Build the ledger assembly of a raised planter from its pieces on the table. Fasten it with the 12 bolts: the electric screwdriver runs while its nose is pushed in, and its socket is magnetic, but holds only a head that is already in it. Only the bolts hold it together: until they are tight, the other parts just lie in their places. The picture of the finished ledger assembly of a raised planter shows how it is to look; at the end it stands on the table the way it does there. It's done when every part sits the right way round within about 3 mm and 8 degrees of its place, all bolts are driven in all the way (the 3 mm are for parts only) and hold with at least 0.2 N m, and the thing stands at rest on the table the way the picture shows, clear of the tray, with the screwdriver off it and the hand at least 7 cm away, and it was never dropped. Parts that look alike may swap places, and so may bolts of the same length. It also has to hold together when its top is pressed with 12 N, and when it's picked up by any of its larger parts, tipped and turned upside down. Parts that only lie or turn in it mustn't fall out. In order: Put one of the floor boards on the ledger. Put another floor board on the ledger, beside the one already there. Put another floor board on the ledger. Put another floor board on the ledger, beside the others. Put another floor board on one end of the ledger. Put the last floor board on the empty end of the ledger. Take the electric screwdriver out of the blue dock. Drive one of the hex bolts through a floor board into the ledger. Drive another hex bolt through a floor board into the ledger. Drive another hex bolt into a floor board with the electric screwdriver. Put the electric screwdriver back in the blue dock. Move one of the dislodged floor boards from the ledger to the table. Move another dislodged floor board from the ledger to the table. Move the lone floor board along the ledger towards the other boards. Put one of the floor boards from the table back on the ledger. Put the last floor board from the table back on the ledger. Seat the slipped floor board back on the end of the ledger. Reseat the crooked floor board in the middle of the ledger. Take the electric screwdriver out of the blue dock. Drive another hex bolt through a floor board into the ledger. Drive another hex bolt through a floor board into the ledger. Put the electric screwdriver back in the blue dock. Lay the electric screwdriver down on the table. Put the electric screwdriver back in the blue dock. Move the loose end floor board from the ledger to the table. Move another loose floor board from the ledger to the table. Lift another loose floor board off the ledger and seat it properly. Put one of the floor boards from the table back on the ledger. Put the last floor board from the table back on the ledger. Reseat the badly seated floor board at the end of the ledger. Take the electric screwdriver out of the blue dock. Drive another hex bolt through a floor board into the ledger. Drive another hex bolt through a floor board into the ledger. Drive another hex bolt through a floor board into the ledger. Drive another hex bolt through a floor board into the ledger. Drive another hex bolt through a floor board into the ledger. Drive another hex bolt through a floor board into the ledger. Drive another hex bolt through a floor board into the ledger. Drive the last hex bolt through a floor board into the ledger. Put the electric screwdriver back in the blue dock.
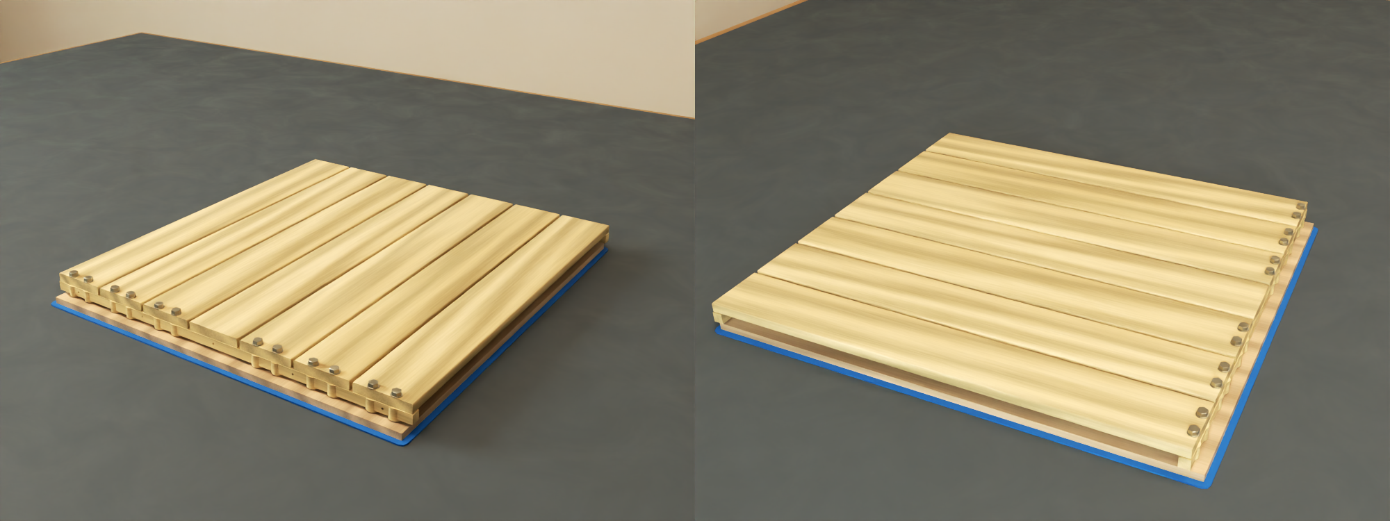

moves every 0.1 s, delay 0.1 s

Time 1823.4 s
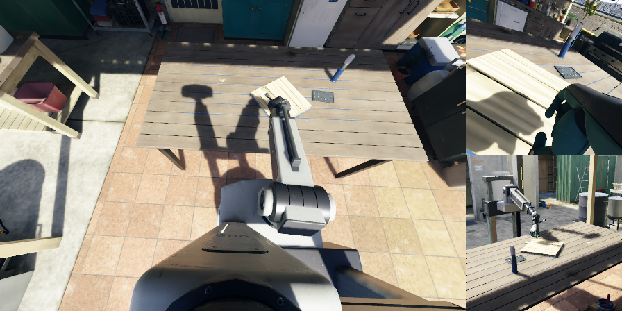C569 R582707406493598517586497551008t518528604i518565605m506536587r492531578l482532571e560650357

R536503474492500497500t500503500i501495499
R535503473492500496500t500503500i501495499
R533503474492500496500t500504500i501495499
R528504477493500497500t500504500i501495499
R521507481494500498500t500504500i500496499
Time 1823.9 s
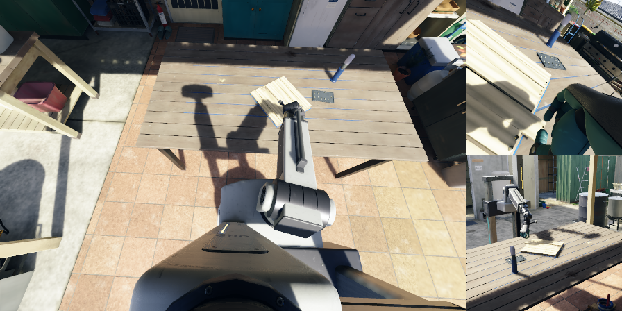C569 R599708393498600505585499552001t517532604i519559604m506536587r492531578l482532571e572650350

R515511487t500504500i500496499
R509511492t500504500i500496499
R504506497t500504500
Rt500504500
Rt500504500i500499500
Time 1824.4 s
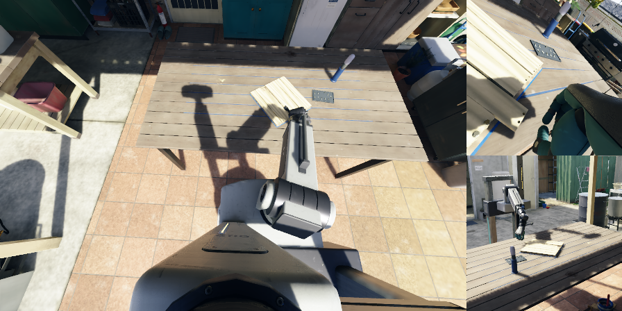C569 R604712387500600501585500552000t517538604i520553603m506536587r492531578l482532571e575652348

Rt500504500
hold
R500500501499500500500t500503499
Rt500503499
Rt501500498i501498498
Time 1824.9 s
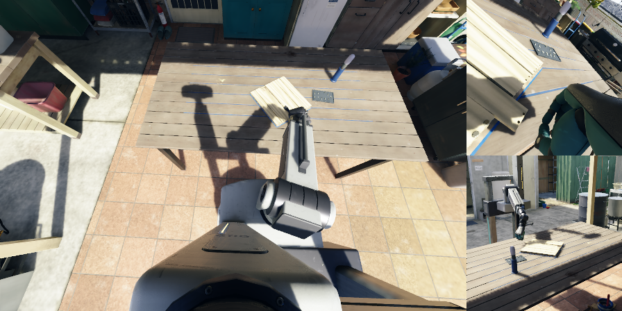C569 R604712387500600500585500552000t517541605i520553603m506536587r492531578l482532571e575652348

Rt501502497i501495497m500499497r500499497l501500498
Rt501505495i501493495m500498496r500499496l502499496
Rt501507495i501493495m500498496r500499496
Rm500498496r500499496l502499496
Rt501507496i499495497m500498496r500499496l501499496
Rm500499496r500499496l501499496
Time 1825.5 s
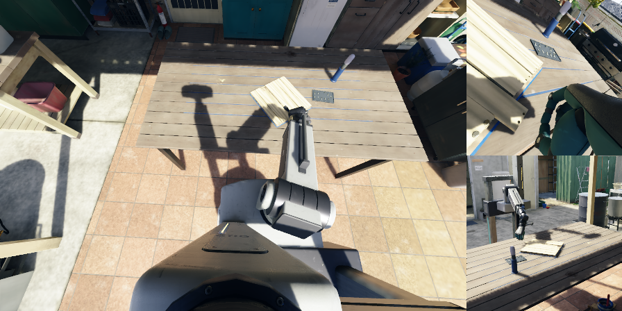C569 R604712387500600500585500552000t517541603i521551601m506533581r492530573l483531565e575652348

Rm500499496r500499496l501499496
Rm500499496r500499496l501500496
Rm500499496r500499496
Rm500499496r500499496l500500498
Rm500499496r500499496l500501498
Rm500500497r500500496
